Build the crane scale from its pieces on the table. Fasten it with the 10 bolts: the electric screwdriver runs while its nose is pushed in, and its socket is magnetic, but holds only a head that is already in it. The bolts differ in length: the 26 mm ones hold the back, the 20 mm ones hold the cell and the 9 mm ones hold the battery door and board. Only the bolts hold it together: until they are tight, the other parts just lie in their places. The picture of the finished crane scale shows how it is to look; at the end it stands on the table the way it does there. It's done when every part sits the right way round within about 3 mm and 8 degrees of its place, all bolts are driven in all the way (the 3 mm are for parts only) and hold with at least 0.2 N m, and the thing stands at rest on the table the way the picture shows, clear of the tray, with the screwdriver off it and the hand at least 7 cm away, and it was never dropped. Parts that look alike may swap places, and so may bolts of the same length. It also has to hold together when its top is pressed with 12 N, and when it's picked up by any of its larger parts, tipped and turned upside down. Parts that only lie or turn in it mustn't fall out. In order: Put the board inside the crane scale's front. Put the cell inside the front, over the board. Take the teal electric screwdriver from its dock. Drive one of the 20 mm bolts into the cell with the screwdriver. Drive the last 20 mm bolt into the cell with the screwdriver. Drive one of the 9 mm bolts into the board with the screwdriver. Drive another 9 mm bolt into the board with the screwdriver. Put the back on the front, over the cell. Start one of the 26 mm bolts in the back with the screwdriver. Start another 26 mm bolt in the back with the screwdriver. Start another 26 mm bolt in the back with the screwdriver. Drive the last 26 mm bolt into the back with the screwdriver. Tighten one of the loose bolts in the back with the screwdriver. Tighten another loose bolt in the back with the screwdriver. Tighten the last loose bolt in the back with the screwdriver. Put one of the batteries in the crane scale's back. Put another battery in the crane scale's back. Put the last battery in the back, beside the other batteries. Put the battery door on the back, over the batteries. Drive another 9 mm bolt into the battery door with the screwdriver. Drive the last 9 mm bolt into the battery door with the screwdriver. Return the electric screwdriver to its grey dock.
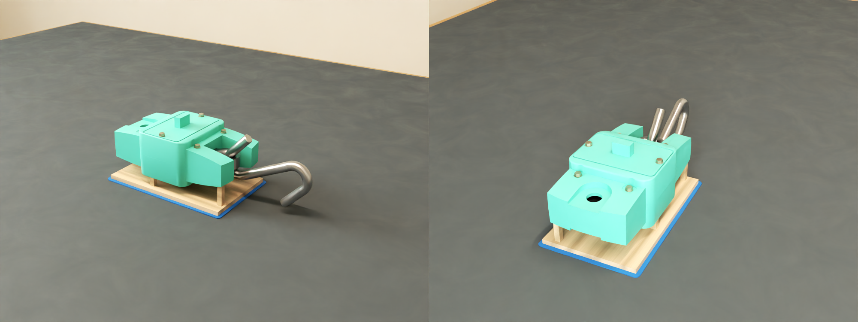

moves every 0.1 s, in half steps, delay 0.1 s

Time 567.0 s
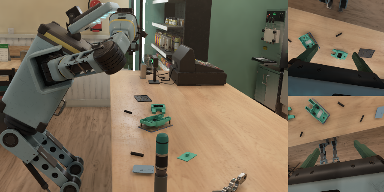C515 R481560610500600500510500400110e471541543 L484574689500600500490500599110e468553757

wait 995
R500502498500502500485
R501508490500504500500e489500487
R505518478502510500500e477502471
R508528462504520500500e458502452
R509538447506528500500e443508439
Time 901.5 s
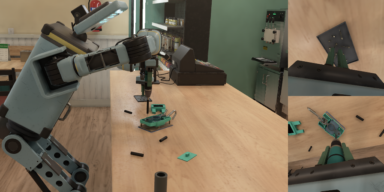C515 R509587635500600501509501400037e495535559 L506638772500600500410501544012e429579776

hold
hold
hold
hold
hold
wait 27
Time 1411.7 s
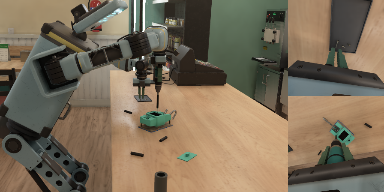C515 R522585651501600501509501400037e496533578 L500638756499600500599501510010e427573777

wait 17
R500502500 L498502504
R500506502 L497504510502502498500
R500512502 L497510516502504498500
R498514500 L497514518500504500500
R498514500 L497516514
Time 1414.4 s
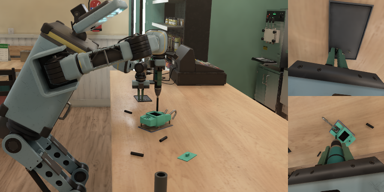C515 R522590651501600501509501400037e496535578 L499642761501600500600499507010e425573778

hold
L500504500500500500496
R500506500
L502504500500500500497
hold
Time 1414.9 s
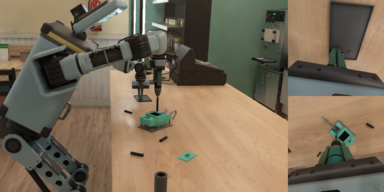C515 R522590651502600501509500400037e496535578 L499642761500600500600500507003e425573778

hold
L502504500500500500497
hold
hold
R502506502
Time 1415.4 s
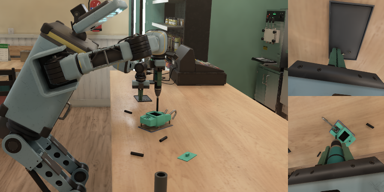C515 R522590651502600501509501400037e496536578 L499642761500600500600500507002e425573778

hold
hold
R500508502
hold
hold
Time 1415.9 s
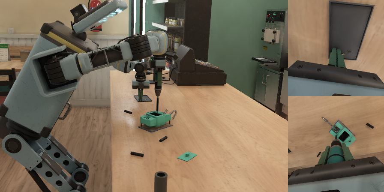C515 R522590651501600501509500400037e496536578 L499642761500600500600500507002e425573778

L502502500
L502500500
L504496500
R500504500 L502490500
L500488500
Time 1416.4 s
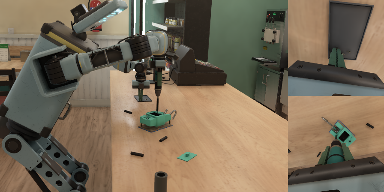C515 R522591651501600500509500400037e496536578 L500642761500600500600500507002e425573778

L500490500
L500494500
hold
hold
hold
hold
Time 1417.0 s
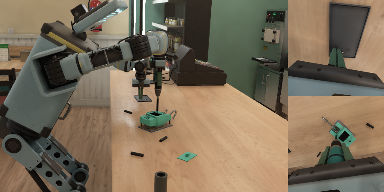C515 R522590651501600501509500400037e496536578 L499640761500600500600500507002e425573778

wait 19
L500498500
R500502500 L500496500
R500498500 L500494500
R500492500 L502490500
R500484502 L502486498498494500500
R500472504 L503484490496482500500
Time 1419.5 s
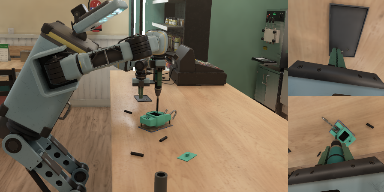C515 R522590651501600501509501400037e496536578 L500638760500600500600500508002e425572778

R499468512506500500500 L507484480492464501500
R500474528516500501500 L510486469486444501500
R501484548528502502500 L512488463482430503500
R499498570540500505500 L513490459480424507500
R496504586548500505500e510538495 L513490457479422509500e512500497
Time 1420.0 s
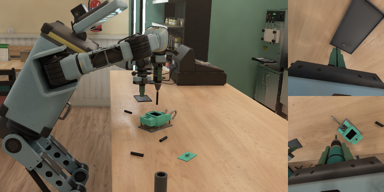C515 R522584660500599517509517402037e496535578 L502634753501599489585505553002e426573777

R492504593552500505500 L511488459477420514500
R488500589550500505500 L511484461477420516500
R491498577544500505500 L511486459479422519500
R494498561534500504500 L513488457477424522500
R497500538524500500500 L515486459478424524500
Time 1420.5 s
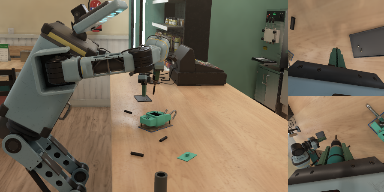C515 R520585684495581559507559420037e499550579 L506630741503595467516532593002e430574776

R495500522514500501500 L513486461478424528500
L513486461476426532500e512500497
R498498502502500500500e500496498 L515486461476428534500
L515484461476430536500
L513484461477432540500
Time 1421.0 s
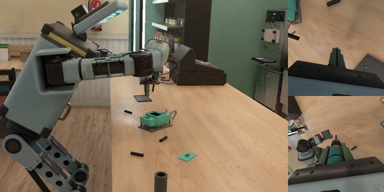C515 R520586687495577564507564424037e499552579 L510627731504587452450544575002e432575775

R500498498 L511486461477432542500
L511484461477434544500
L511484461475436546500
L512486463477442546500
L510488469481450541500
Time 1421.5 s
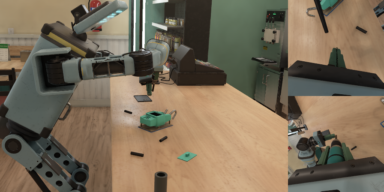C515 R520585687495577564507564424037e499551578 L513622720505576436404522518002e435577774

L508490475484462533500
L505494484489476523500
L501496490493486513500
hold
hold
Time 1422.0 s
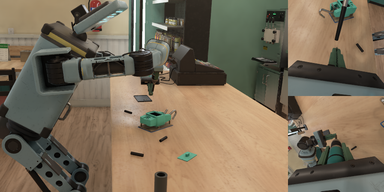C515 R520586687495577564507564424037e499552578 L515621715506570429400500491002e437578773

L500500500
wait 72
R498500502
R496504506
R493510511
R491512513
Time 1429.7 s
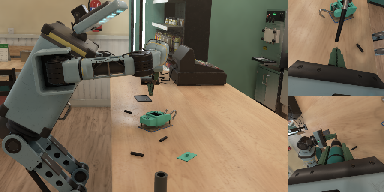C515 R519586688495577564507564424037e499552579 L515621715506570429400500491002e437578773

R491512515
R495510512 L500498500
R496506506
R496502504
hold
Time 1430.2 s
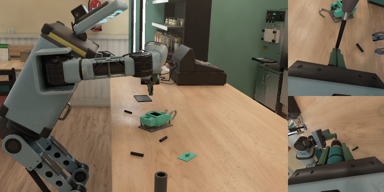C515 R518589691495577564506564424037e499553582 L515621716506570429400500491002e437578773

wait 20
R498500500
R498500498
R498498498
hold
hold
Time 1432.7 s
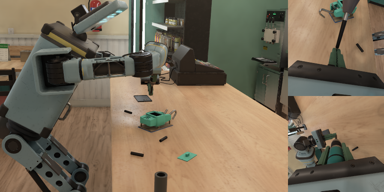C515 R518589690496577564506564424037e499553581 L515620716506570429400500491002e437578773

R500502502
hold
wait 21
R498502502
R498504502
R498506504
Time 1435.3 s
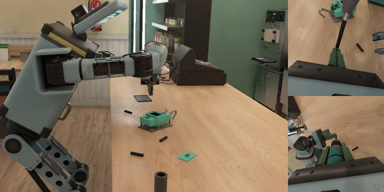C515 R518590691495577564507564424037e499553582 L515621716506570429400500491002e437578773

R499508508
R499510508
R499508508
R498508506
hold
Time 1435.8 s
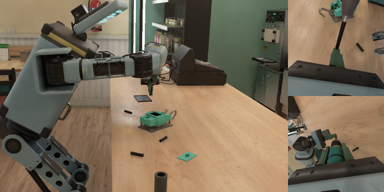C515 R518591692495577564507564424037e499554583 L515621716506570429400500491000e437578773

R500506504
hold
R498506506
R500502506
R498500504
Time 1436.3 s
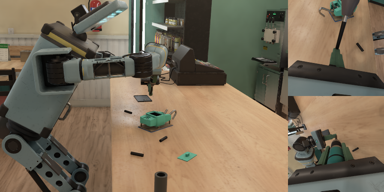C515 R518591692495577564507564424037e499554583 L515621716506571430400500491000e437578773

R498494496
R498496494
hold
R498500498
R498500500
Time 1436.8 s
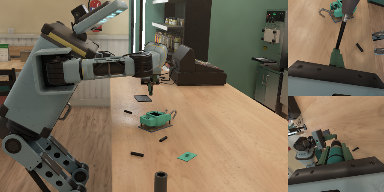C515 R518590691496577564507564424036e499554582 L515621716506570429400500491000e437578773

hold
hold
hold
hold
hold
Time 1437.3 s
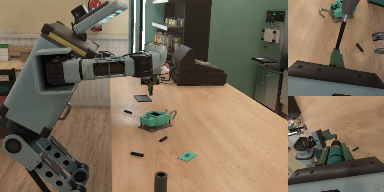C515 R518590691496577564507564424036e499553582 L515621716506570429400500491000e437578773

hold
hold
hold
hold
hold
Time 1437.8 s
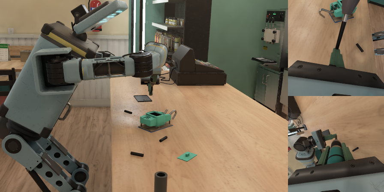C515 R518590691496577564507564424036e499553582 L515621716506570429400500491000e437578773

hold
hold
hold
hold
hold
hold
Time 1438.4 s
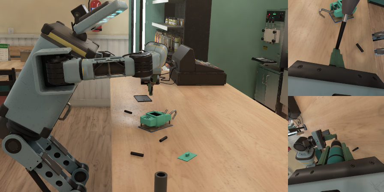C515 R518590691496577564506564424036e499553582 L515621716506570429400500491000e437578773

hold
hold
hold
hold
hold
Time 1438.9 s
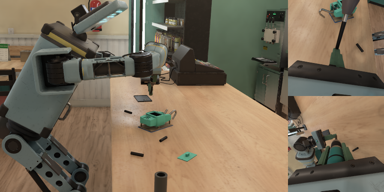C515 R518590691496577564507564424036e499554582 L515621716506570429400500491000e437578773

hold
hold
hold
hold
hold
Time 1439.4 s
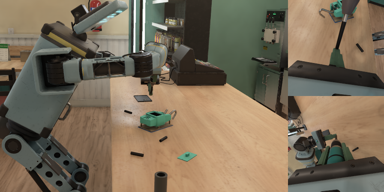C515 R518590691496577564507564424036e499554582 L515621716506570429400500491000e437578773

hold
hold
hold
hold
hold
